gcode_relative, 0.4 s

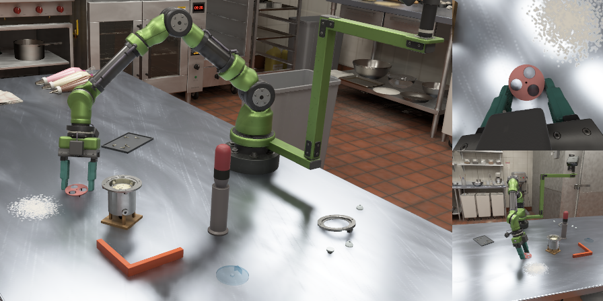R 512 -58 18, 19 27 -94, 82 -58 0, 56. Camera 1037 1230 657, -57 -74 -36, -81 59 6

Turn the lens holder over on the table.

G91 G1 X-2.0 Y-2.4 Z-2.1 A-5.2 B3.3 C-0.1 S52.6
